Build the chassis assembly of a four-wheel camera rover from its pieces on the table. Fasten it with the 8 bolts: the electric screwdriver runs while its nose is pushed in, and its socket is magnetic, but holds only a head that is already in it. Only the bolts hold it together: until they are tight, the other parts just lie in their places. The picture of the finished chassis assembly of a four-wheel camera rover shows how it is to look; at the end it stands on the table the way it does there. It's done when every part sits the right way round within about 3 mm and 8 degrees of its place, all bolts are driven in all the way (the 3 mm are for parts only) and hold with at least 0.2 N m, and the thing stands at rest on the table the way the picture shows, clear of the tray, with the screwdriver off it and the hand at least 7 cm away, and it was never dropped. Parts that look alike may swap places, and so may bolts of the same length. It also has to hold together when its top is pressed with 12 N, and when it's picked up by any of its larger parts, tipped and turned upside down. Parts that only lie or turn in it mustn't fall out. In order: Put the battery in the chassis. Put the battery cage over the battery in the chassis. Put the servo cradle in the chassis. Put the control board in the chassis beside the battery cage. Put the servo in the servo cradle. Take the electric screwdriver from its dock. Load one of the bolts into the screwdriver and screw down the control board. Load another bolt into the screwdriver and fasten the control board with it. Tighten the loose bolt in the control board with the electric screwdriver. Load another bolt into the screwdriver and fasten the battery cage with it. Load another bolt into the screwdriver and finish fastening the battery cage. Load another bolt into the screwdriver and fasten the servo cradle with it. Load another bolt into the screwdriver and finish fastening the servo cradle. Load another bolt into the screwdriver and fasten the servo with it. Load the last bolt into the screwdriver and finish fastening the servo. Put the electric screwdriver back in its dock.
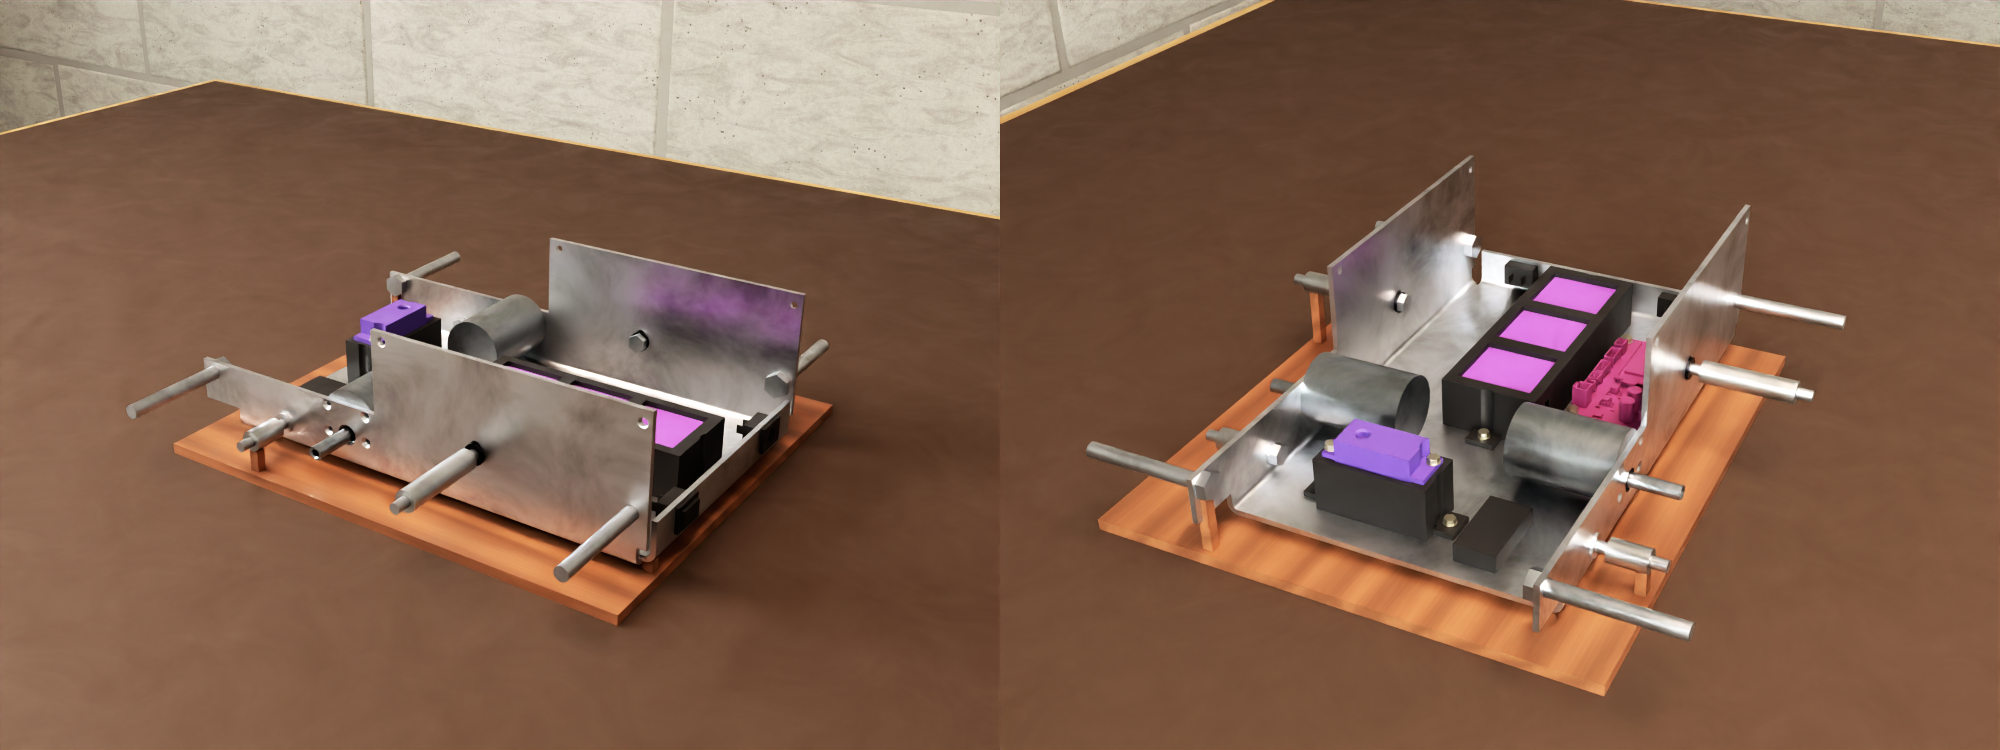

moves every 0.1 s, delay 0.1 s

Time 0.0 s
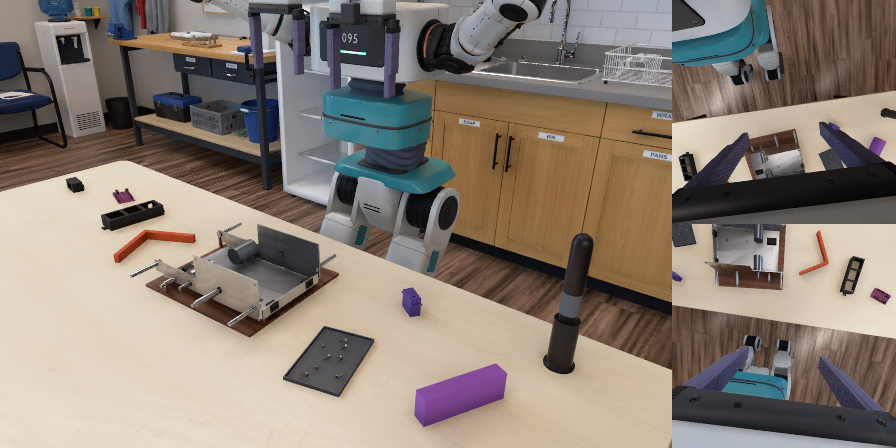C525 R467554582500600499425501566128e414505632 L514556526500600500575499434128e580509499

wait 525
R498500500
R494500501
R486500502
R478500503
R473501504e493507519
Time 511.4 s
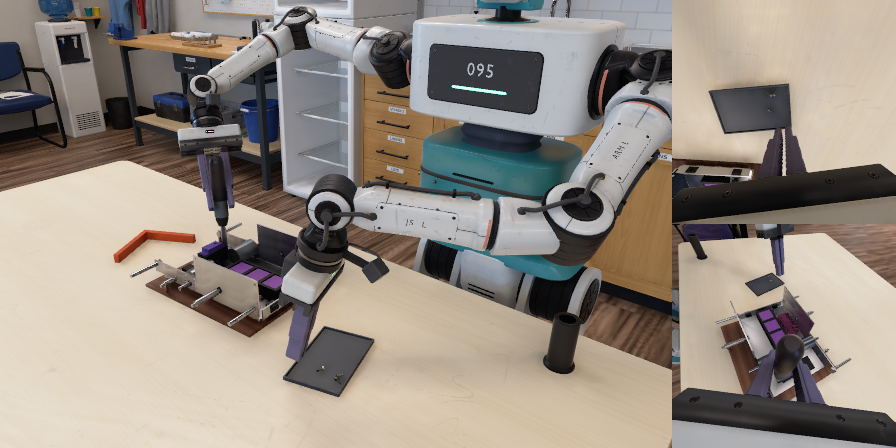C525 R442611510522576438405501468029e481531597 L483633419477597508465500406006e574573405

hold
hold
hold
R500506500
hold
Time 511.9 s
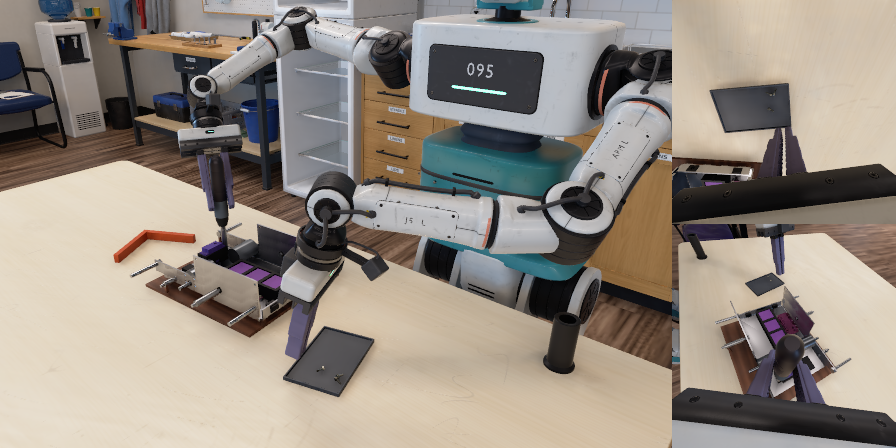C525 R442611510522576439405501468029e481531596 L483633419477597508465500406006e573573405

hold
hold
R500506501
hold
hold
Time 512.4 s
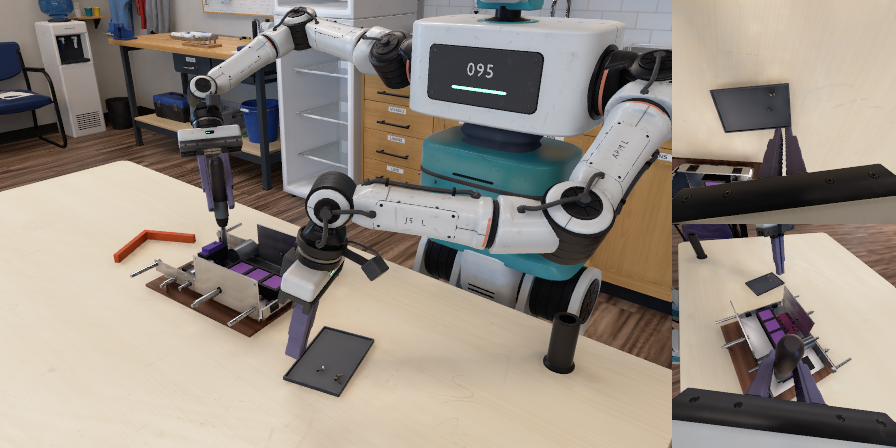C525 R442611510522576438405501468029e481531596 L483633419477597508465500406006e573573405

hold
hold
hold
hold
hold
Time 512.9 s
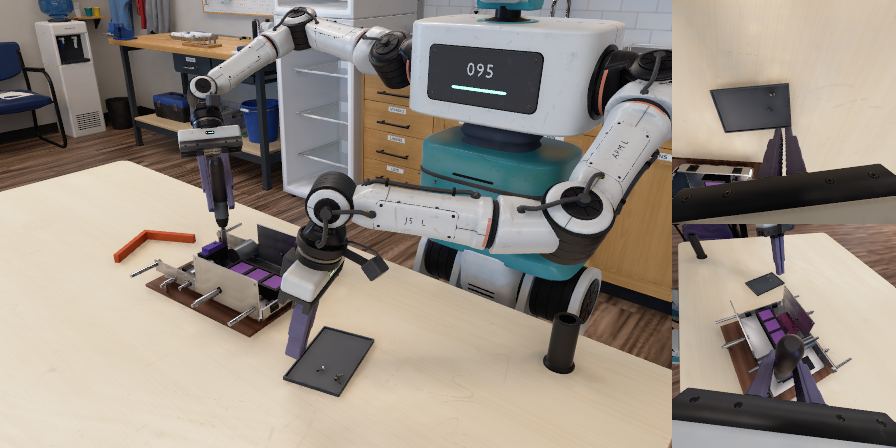C525 R442611510522576438405501468029e481531596 L483633419477597509465500406006e573573405

hold
hold
hold
hold
hold
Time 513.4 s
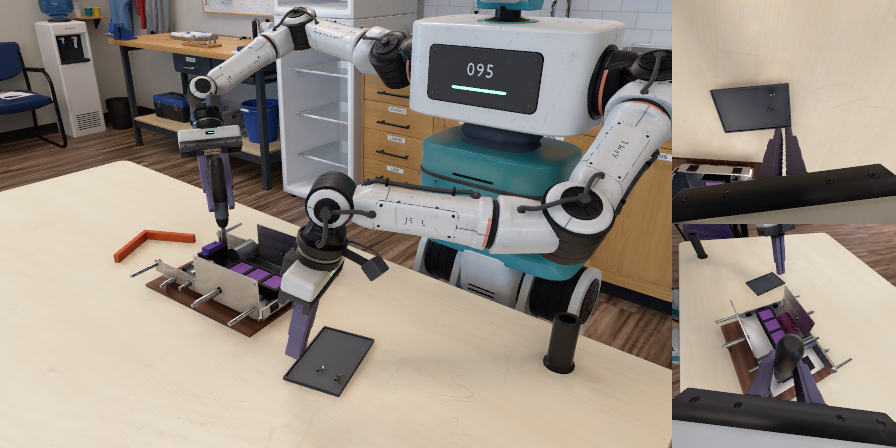C525 R442611510522576438405501468029e481532596 L483633419477597508465500406006e573573405

hold
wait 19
R500504501
R500501501
R500497501
R501492501
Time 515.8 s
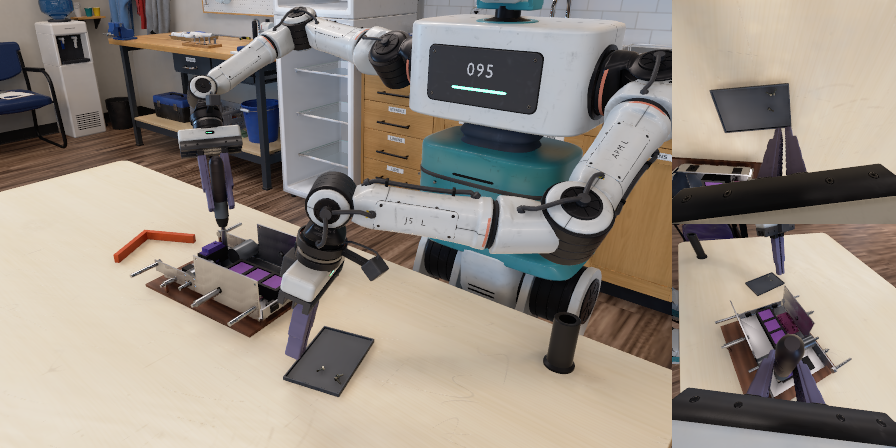C525 R442610510522576438405501468029e481531597 L483633419477597509465500406006e573573405

R501488500
R501483500
R500487500
R499494500 L500500500
hold
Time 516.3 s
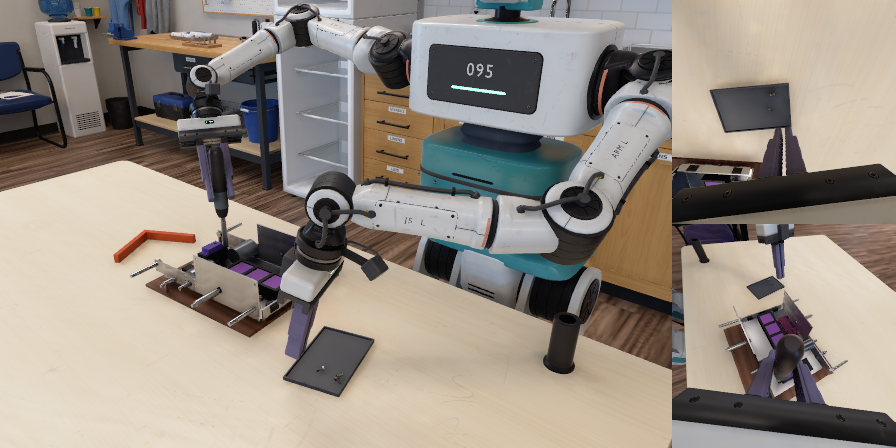C525 R442605510522576439405501468029e482530598 L483633419477597508465500406006e573573405

hold
hold
R500499500
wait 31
L500500500500500500504
R500495500 L501500500500497500500
R500490500 L502499501500494499500
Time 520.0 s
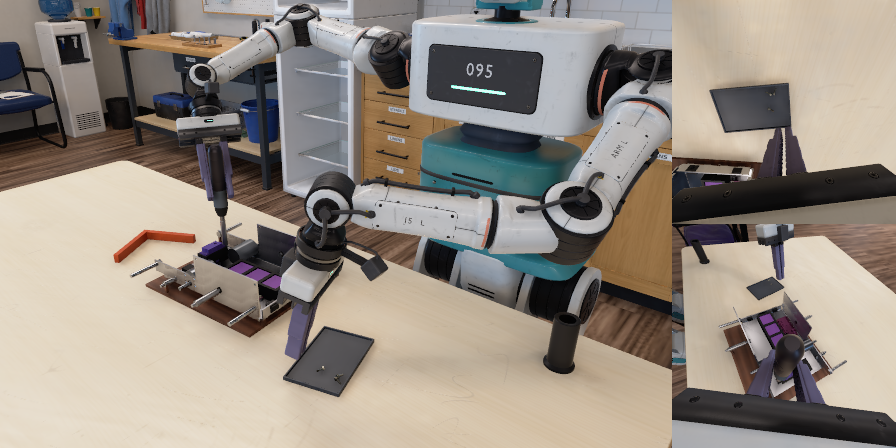C525 R442604510522576439405501468029e482530598 L483633419477597508466500406006e574573405

R500482501 L504499500500489499500e501498498
R500476501 L504499500500484498500
R501472500 L506500500500479498500
R501474500 L507500501500476498500
R500480500 L507499500500475498500
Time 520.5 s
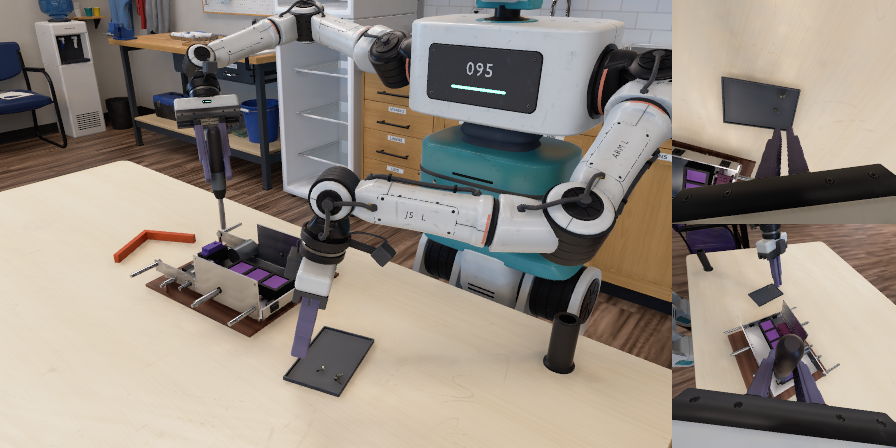C525 R442591510521576439405501468029e485527599 L486633419479598500503500400010e574574405

R500487500 L506499500500475498500
R500493500 L506500501500476499500
L507502501500479499500
L506507501500483499500
L503511500500488500500
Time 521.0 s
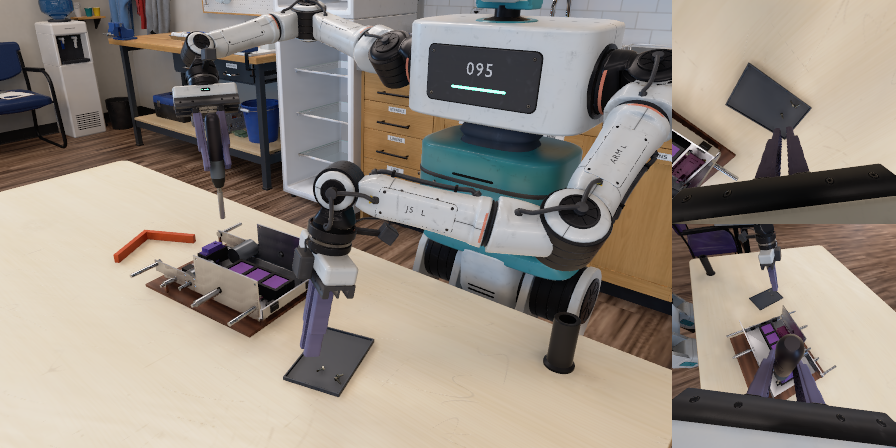C525 R442589510522576439405501468029e485527599 L490635419483598492541500409010e574577407

L501514500499494500500
L501515500500498500500
L500511500
L501507500500500500500
L500503500
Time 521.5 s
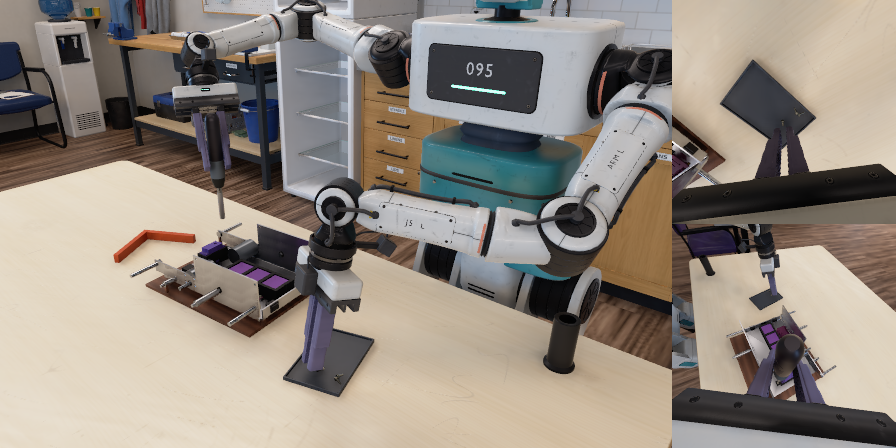C525 R442589510522576439405501468029e485527599 L490640419483598491544500410010e575580409

L500501500
hold
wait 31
L500501500
L500503500
L501504500
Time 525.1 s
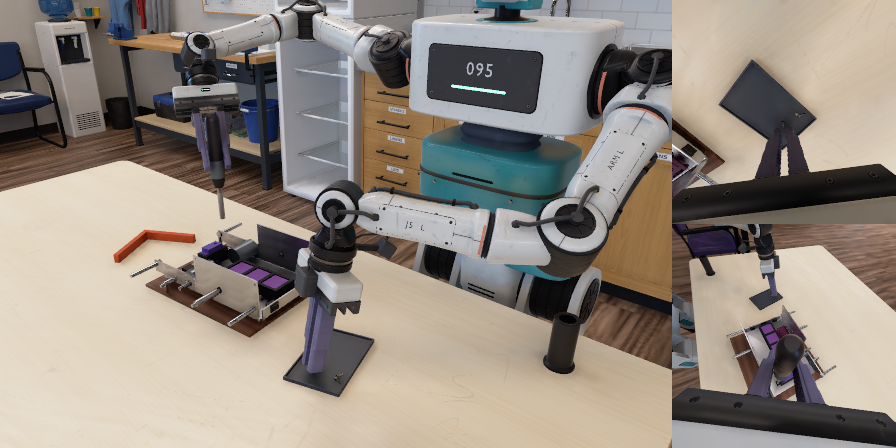C525 R442589510522576439405501468029e485527599 L490641419483598491544500410010e575580409

L501504499
L501503499
L500503499
L500503500
hold
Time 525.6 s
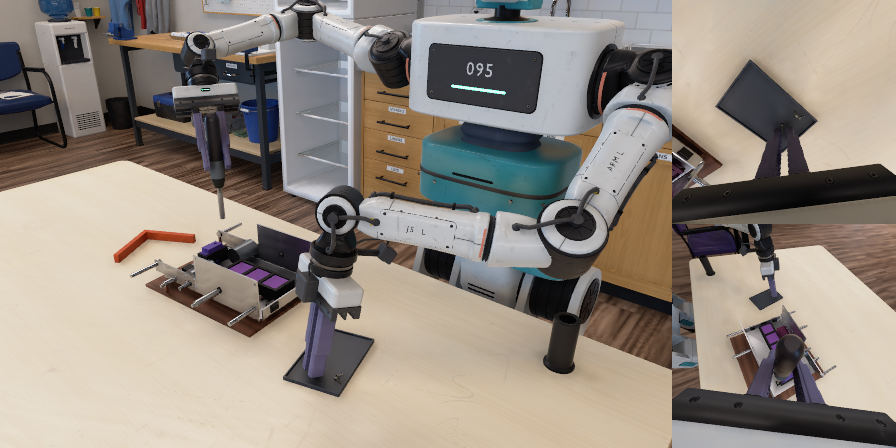C525 R442589510522576439405501468029e485527599 L490643419483598491544500410010e575581409

L500502500
L500503500
L500503500
L500504501
L500500500
hold
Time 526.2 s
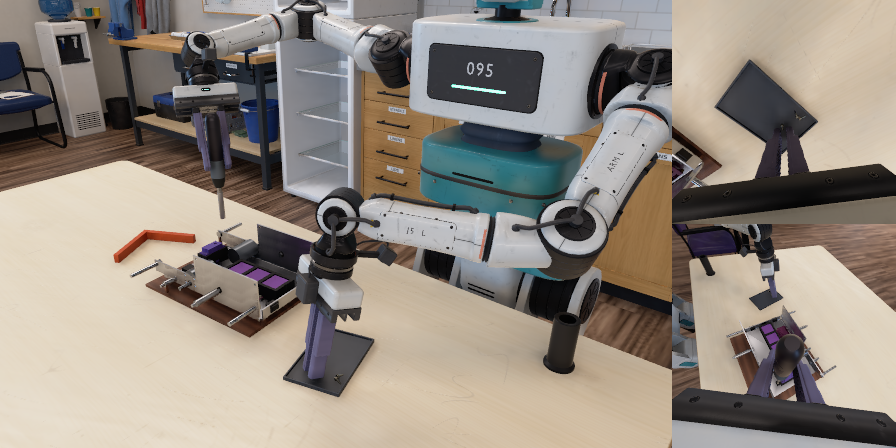C525 R442589510522576439405501468029e485527599 L490643419483598491544500410010e575581409

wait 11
L501501500500500500490
hold
hold
hold
L500501500
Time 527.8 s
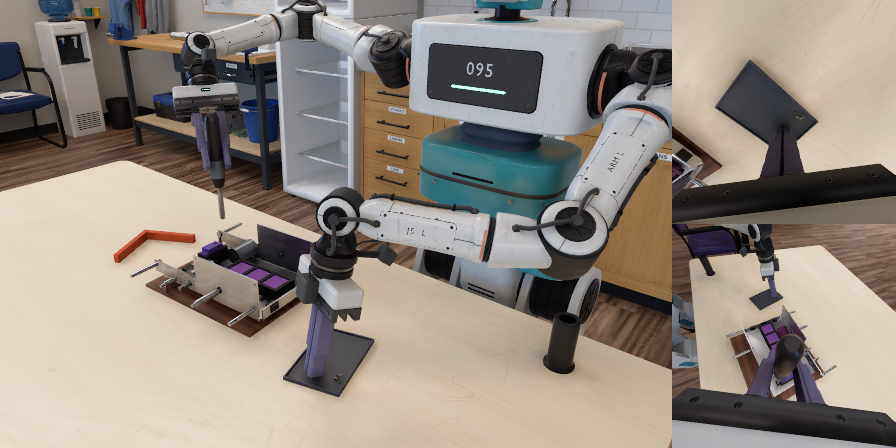C525 R442589510522576439405501468029e485527599 L490643419483598491544500410002e575581409

hold
hold
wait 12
R501498499 L500500500
R504495496 L500498500
R509491490499500500500 L500494500
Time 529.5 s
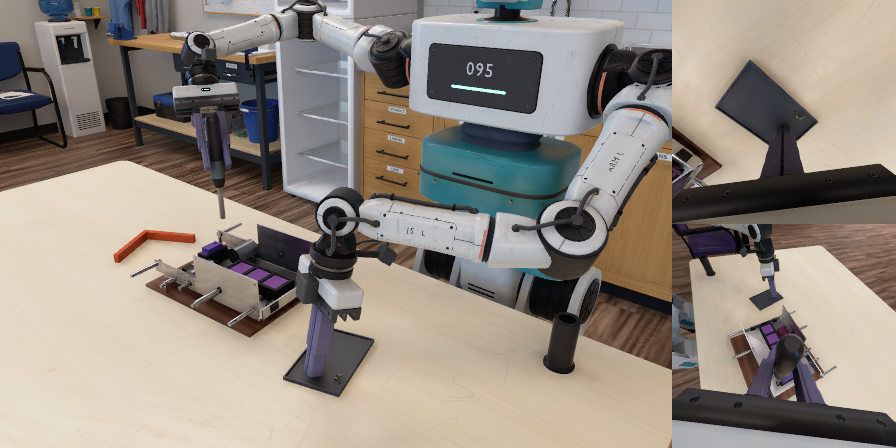C525 R443588509522576439405501468029e485527599 L490643419483598491544500410002e575581409

R515487482497499499500 L500488500500499500500
R521484474496499498500 L501485500502497500500
R526486468496499498500 L502484501505494500500
R530489464495498498500 L504485502509491500500
R532492462495498498500 L506487504514486500500
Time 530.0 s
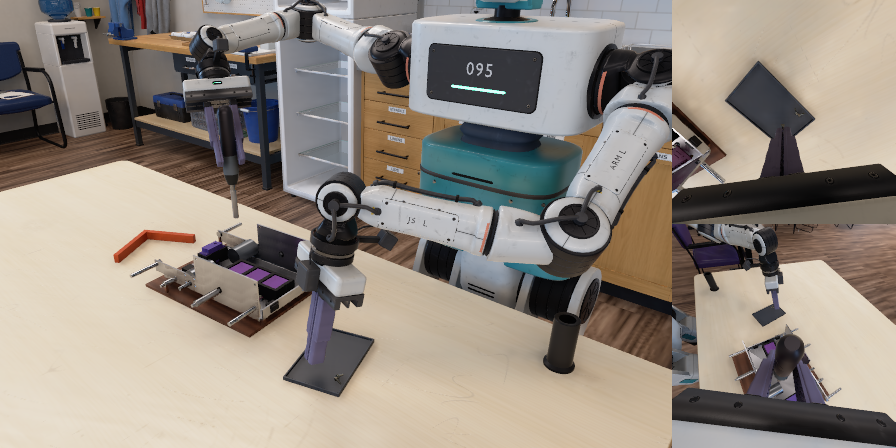C525 R455582495525571435406502466029e484528599 L491636420483599497552506415002e576579408

R531495461495499498500 L507490506517482499500
R530498460494499498500 L508491505519480497500
R528499459494499498500 L509492505520479496500
R525498458495498498500 L510492505519479495500
R524497458495498498500 L509492505519480494500
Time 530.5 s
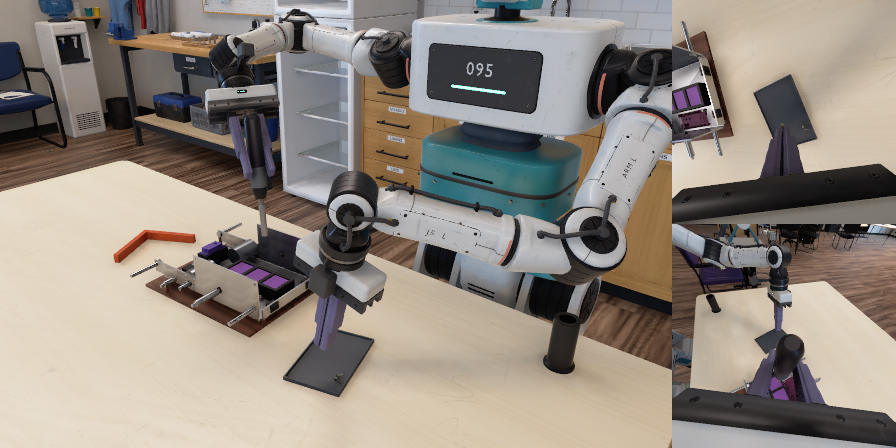C525 R471581472529564429407501463029e475536592 L497631423484595525580527446002e580583407

R524497458494499498500 L509492505520481492500
R526498459494499498500 L509491505520481490500
R529497461495499498500 L510490505519481489500
R532497464495499498500 L509489505518482488500
R536497466495499498500 L509489505518483487500
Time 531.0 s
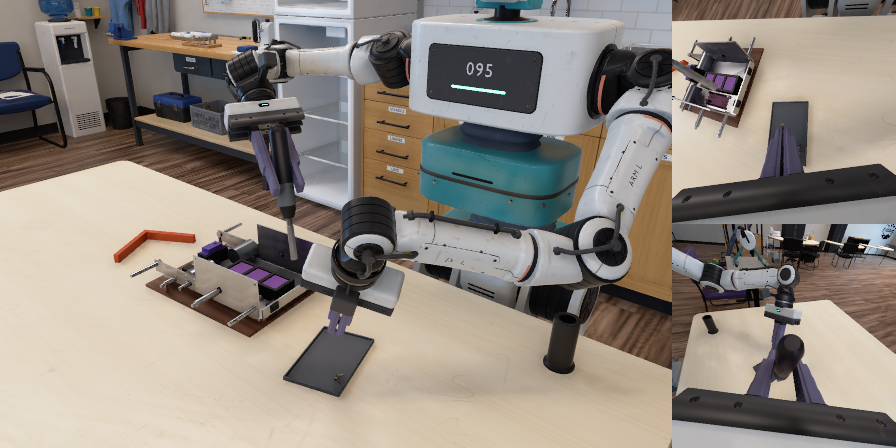C525 R486580451533556424408501461029e465552577 L502626426487584553597522489002e582585407

R537497470495499498500 L509490505519484486500e501499499
R534497476496499499500 L508490505518485486500
R528498482497499499500 L507488504515487487500
R520498487497499499500 L506488504512491489500e501497496
R511498492 L503489503508494493500
